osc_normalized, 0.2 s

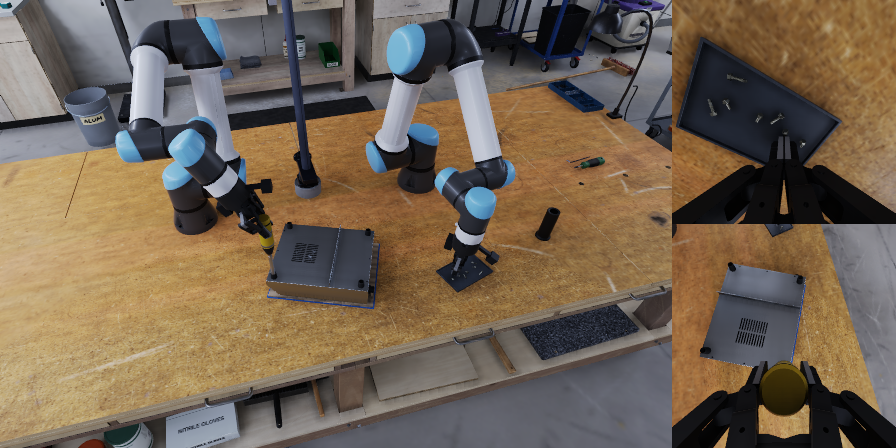R 445 -188 271, 11 47 -87, 98 -20 2, 36. L 531 353 32, -4 -3 -100, 74 -67 -1, 0. Camera 1235 -184 999, -71 17 -69, 25 97 -2

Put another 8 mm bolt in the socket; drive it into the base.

[-0.001, -0.006, 0.072, 0.000, 0.000, 0.000, 0.39, 0.000, 0.000, 0.000, 0.000, 0.000, 0.000, 1.00]
